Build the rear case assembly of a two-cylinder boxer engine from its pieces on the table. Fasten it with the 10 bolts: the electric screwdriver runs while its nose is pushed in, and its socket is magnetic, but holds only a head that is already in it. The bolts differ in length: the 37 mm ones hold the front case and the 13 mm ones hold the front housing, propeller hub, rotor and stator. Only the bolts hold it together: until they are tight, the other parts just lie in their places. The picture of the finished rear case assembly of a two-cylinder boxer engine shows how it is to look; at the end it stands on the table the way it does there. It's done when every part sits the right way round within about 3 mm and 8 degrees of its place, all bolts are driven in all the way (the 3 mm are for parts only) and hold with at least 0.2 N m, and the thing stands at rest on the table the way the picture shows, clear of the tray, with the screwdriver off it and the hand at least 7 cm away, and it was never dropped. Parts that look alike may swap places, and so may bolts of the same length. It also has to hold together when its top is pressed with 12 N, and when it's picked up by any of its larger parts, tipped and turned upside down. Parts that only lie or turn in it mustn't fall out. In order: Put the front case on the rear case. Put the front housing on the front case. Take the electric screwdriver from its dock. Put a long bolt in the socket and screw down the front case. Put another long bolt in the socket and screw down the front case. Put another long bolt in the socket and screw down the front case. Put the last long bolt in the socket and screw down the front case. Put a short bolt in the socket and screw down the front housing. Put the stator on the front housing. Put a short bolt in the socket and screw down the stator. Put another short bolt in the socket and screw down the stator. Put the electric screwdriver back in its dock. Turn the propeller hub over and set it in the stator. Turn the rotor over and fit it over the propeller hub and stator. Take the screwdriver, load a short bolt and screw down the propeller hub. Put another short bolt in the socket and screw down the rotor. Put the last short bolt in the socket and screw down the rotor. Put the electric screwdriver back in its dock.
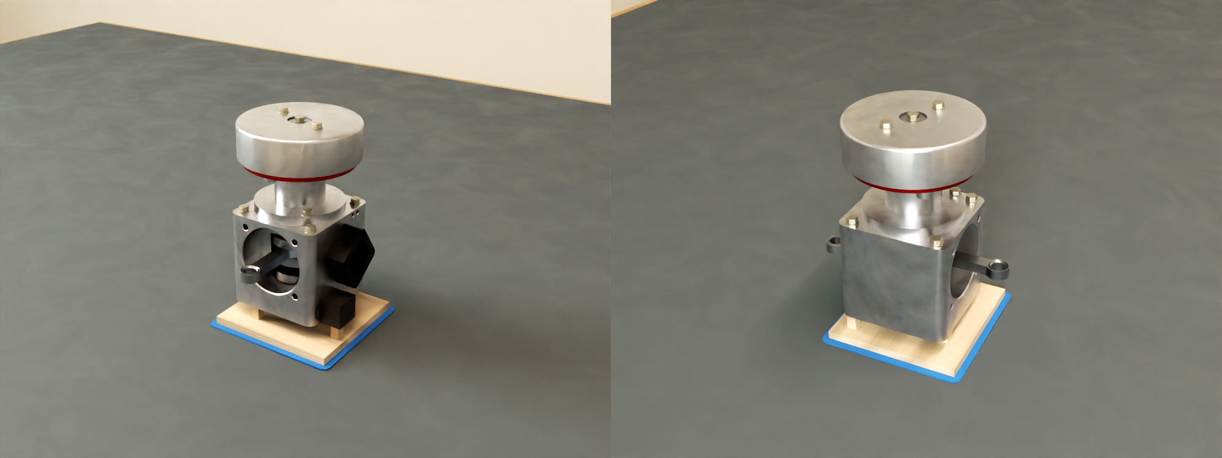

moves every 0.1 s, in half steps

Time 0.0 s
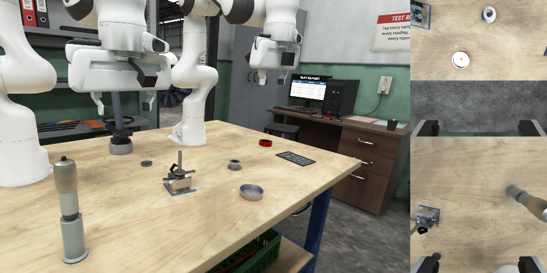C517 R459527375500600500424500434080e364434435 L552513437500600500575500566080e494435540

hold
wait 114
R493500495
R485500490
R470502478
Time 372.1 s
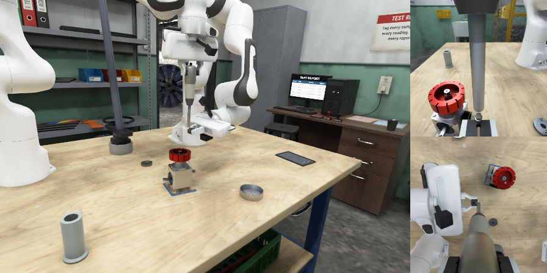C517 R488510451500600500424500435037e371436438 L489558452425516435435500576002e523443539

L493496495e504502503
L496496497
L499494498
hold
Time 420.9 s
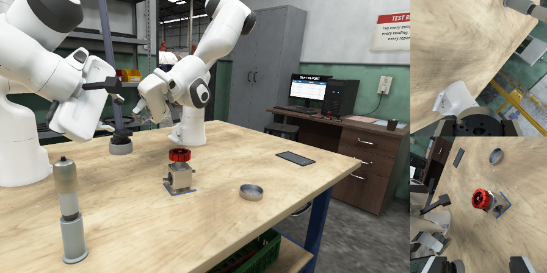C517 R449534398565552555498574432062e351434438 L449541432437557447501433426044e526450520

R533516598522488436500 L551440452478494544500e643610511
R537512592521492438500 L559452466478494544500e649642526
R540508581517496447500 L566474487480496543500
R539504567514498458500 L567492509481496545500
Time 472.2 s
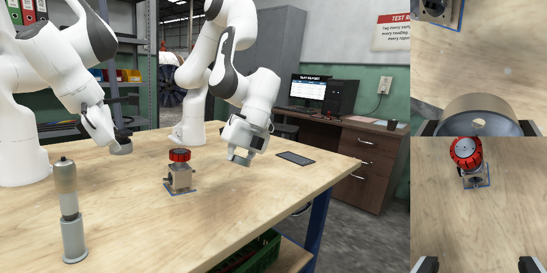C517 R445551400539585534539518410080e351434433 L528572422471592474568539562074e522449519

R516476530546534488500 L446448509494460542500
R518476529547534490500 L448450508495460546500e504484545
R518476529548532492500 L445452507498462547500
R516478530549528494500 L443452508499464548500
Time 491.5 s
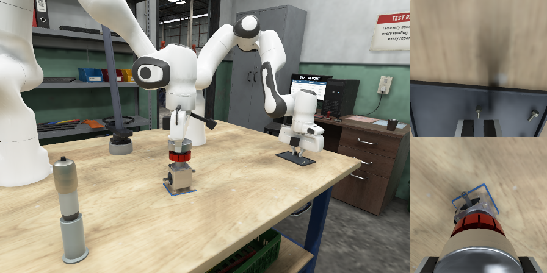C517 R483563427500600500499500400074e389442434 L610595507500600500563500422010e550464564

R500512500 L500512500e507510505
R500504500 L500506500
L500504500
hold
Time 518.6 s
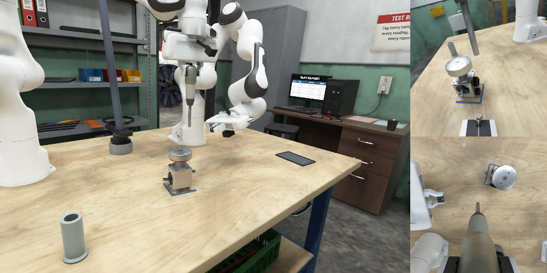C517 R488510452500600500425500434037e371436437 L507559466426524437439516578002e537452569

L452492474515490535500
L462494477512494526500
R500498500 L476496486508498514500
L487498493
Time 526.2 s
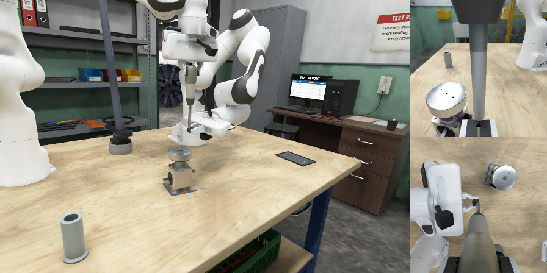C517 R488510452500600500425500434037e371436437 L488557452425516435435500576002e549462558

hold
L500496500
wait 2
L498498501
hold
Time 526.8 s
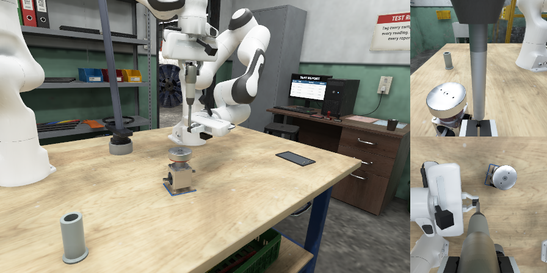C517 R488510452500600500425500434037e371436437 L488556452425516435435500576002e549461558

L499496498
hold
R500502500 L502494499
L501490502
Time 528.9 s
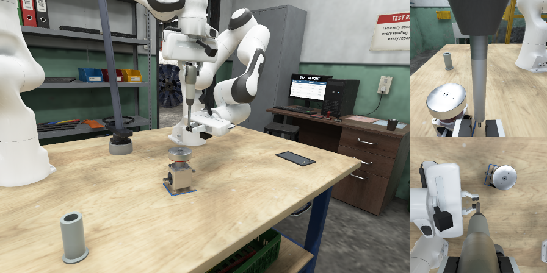C517 R488510452500600500425500434037e371436437 L488556452425516436435500576014e549461558

hold
L504502503
L508502507
L513502511
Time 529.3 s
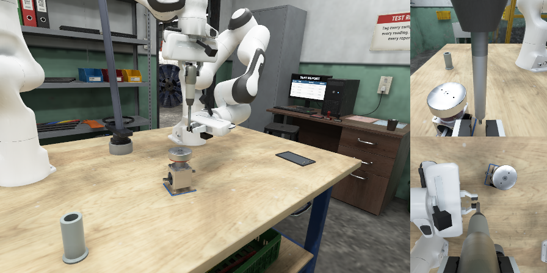C517 R488510452500600500425500434037e371436437 L489556452425516435435500576014e548461559

L515502515
L514502513
L512500509
hold
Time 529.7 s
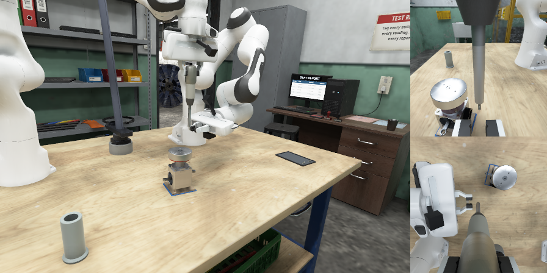C517 R488510452500600500425500434037e371436437 L492556455425516435435500576014e547459561

hold
hold
hold
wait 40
R499498498 L503502501499500498500
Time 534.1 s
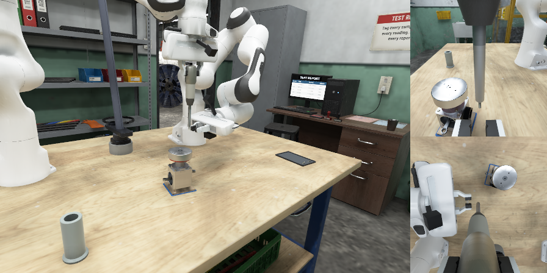C517 R488510452500600500425500434037e371436437 L492556455425516435435500576014e547459561

R499500494 L507502505497500495500
R499502485 L517502511496502489500
R497504474 L532504517491504480500
R493506463 L549508523484508467500
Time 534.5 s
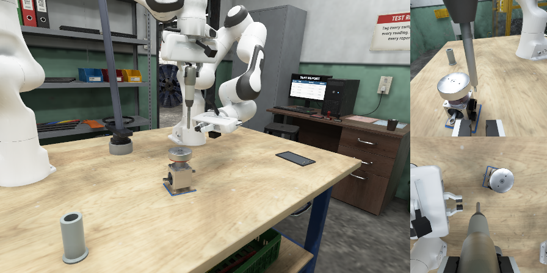C517 R488511448500600500425500434037e371436437 L497557458426521436437512577014e544457563

R490508453 L565510528478512455500
R488510445 L574512530475516445500
R488510440 L580514529473520442500
R489510438 L583516530473524442500
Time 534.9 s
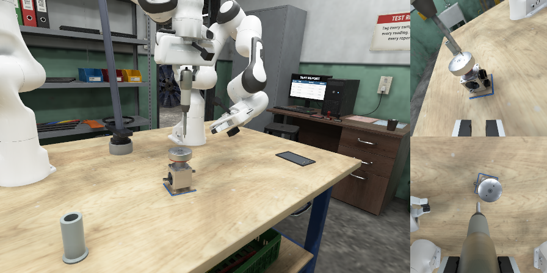C517 R485514436500600500425500434037e368435435 L513560464430538440459548578014e535450568

R489512447 L582516528473526442500
R490514457 L580514529475530443500
R494516469 L583512530478532444500
R496514480 L585512531478534444500
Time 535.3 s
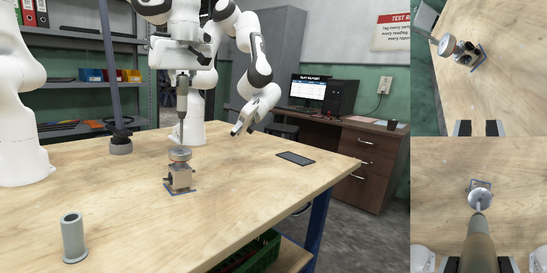C517 R484517428500600500425500434037e367435434 L531563471437556446503571571014e529446568

R499512489 L586514528477536446500
R501506497 L585514526480540447500
L585514526483542448500
L585514526484544450500
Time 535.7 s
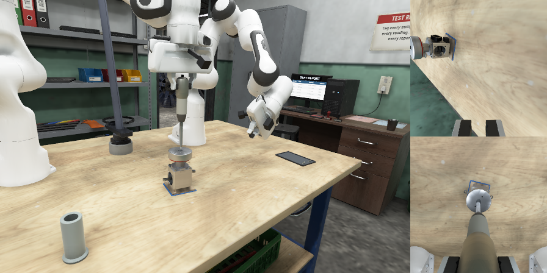C517 R484519427500600500425500434037e368435434 L549566477447571454550570551014e527445568

L587514525486546453500
L586514524488548454500
L586514524488550454500
L585516522491552455500
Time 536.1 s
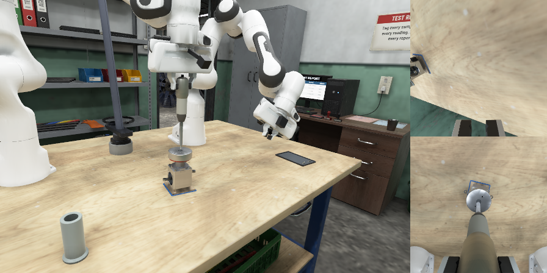C517 R484519427500600500425500434037e368435434 L567569482458584464584550519014e530447566

L585518522493554458500
L587518521497556461500
R500498500 L588522523498556462500
L587524521499558462500
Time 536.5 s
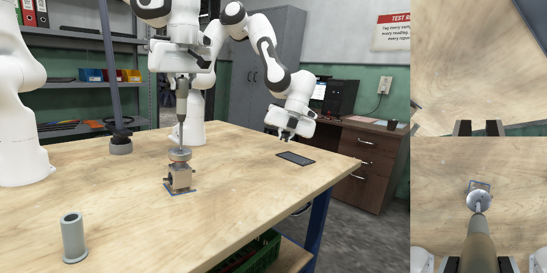C517 R484519427500600500425500434037e368435434 L586573487471593476595524479014e536450565

L584528520501558465500
L581528519505560468500
L580532522506562469500
L580536522507560471500
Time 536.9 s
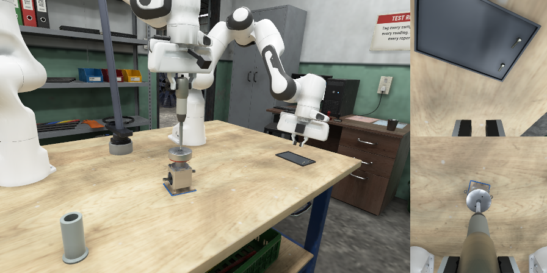C517 R484519427500600500425500434037e368435434 L603579492486598489578504438014e543456563

L575542520511558474500e539540492
L565544515511552478500
L548540513509540484500
L533532510507528487500
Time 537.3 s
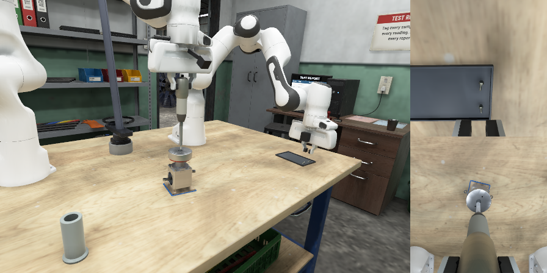C517 R484519427500600500425500434037e368435434 L616587495497600499552500415014e551464562

L518522504504516491500
L507514501503506496500
hold
L500502500
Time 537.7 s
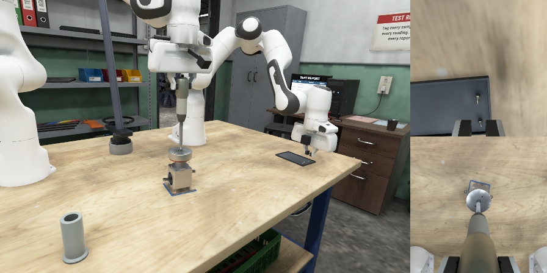C517 R484519427500600500425500434037e368435434 L618590496500600500548500412014e553466561

hold
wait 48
R499500498
R499506498
R496510497
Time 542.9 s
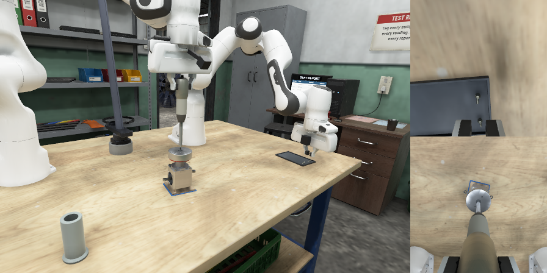C517 R484519427500600500425500434037e368435434 L618590496500600500548500412014e553466561

R497510499
hold
hold
hold
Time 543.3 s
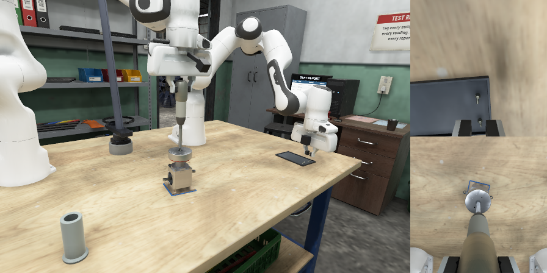C517 R483521426500600500425500434037e368435434 L618590496500600500548500412014e553466561

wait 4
L500500500500500500496
R500500500 L500506500500502500500
R500504500 L501512502500504500500
R500508500 L502520504500508500500
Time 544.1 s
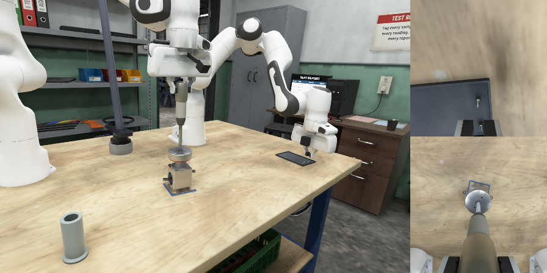C517 R483522426500600500425500434037e368435434 L618592496500600500546500411010e554467561

R500508500 L504524503500510500500
R500506500 L503526501
R500508500 L503520501500502500500
R500510500 L499514503
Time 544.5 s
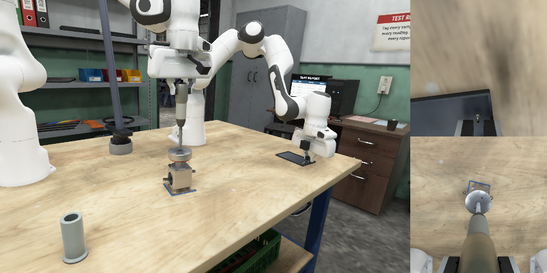C517 R483522426500600500425500434037e369435434 L619596496500600500543500410010e556471560

R500510500 L497508504
R500510500 L498502505
R500512500 L498500505
L497500504500494500500
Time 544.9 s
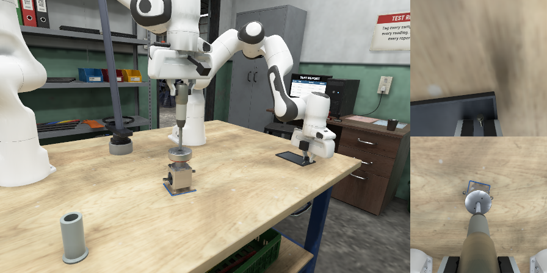C517 R483523426499600500425500434037e369435434 L618597497500600500543500410010e556471561

L495500498500486500500
L493500495500482500500
L494502497500484500500
L496504497500490500500
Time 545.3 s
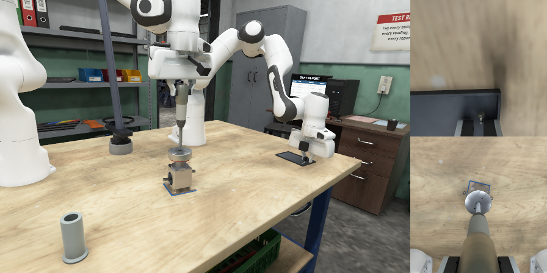C517 R484523427499600500425500434037e369435434 L617597497500600500553500415010e555470559

L499504498
hold
L500504500500500500500
L500502500
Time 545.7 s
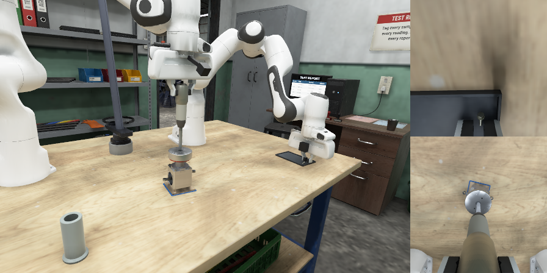C517 R483523426500600500425500434037e369435434 L617598496500600500554500416010e556470559

hold
hold
hold
hold
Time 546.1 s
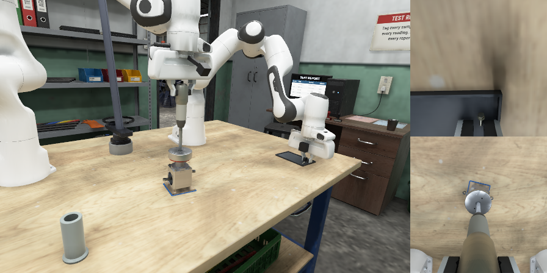C517 R483523426500600500425500434037e369435434 L617598496500600500554500416010e556470559

hold
L500500500500500500490
hold
hold
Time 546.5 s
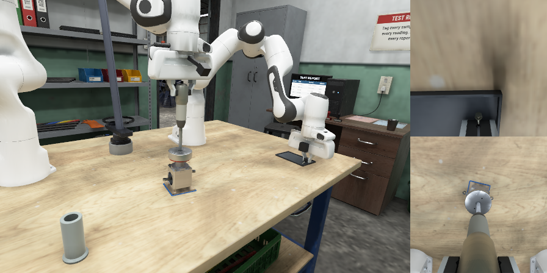C517 R483523427500600500425500434037e369435434 L617598496500600500554500416001e556470559

hold
hold
hold
hold
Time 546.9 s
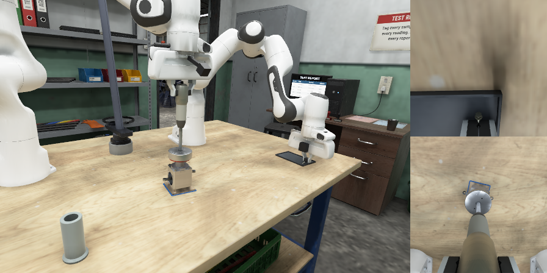C517 R483523427500600500425500434037e369435434 L617598496500600500554500416001e556470559

hold
hold
hold
hold
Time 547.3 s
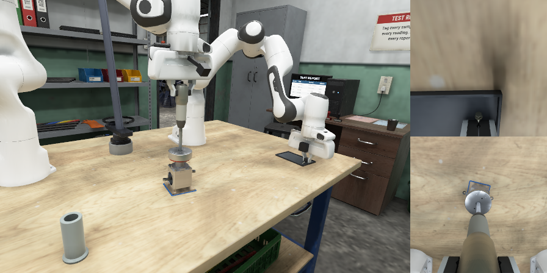C517 R483523427500600500425500434037e369435434 L617598496500600500554500416001e556470559

hold
hold
hold
hold
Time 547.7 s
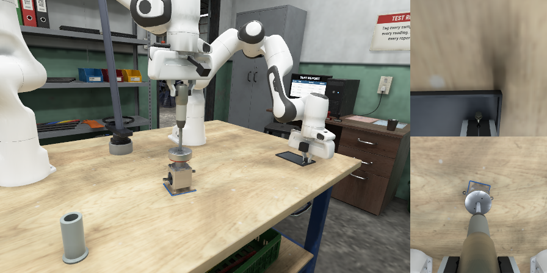C517 R483523427500600500425500434037e369435434 L617598496500600500554500416001e556470559

hold
hold
hold
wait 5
L500494500
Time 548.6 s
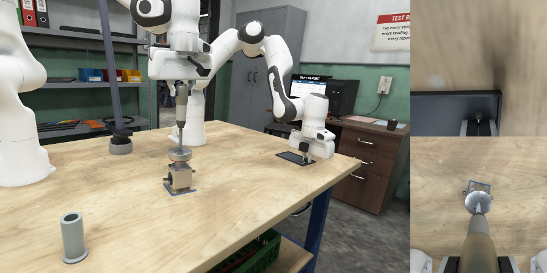C517 R483523427500600500425500434037e369435434 L617598496500600500554500416002e556470559

L497488499
R498508501 L492478498498494501500
L485470497496486505500
L477460495494476510500
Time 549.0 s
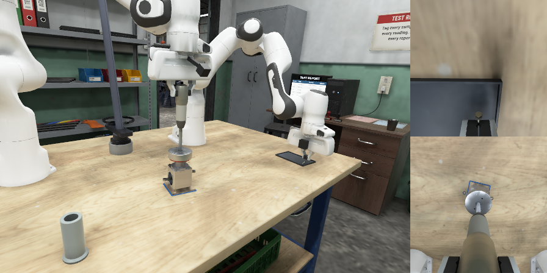C517 R483524427500600500425500434037e369435434 L615594496499600498558499419002e553467560

R500508500 L464458492493466515500
L452460487492456518500
L443464488491450521500
L438466486492448523500e472474520
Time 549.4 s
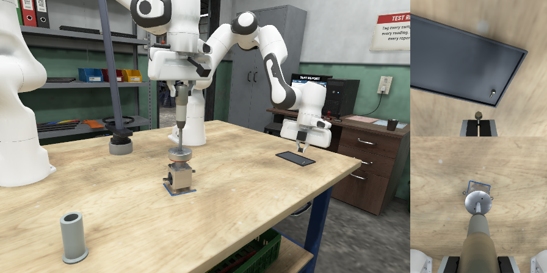C517 R484524427500600500425500434037e370435434 L607586494490599492577502436002e547460562

R500508500 L437468484493448524500
L435472485495448528500
L433474486496450530500
R499508498 L432476485497450531500
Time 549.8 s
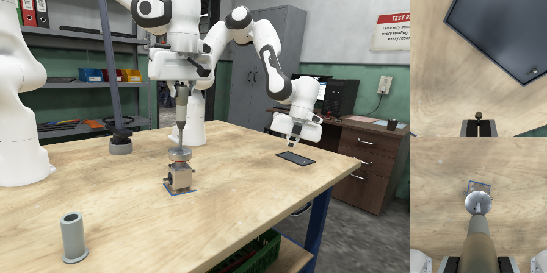C517 R484524427499600500425500434037e370436434 L594579491478596481594516470002e541455565

L433478482498450530500
L433480482499452532500
L433482482500452534500
L431482483504454537500
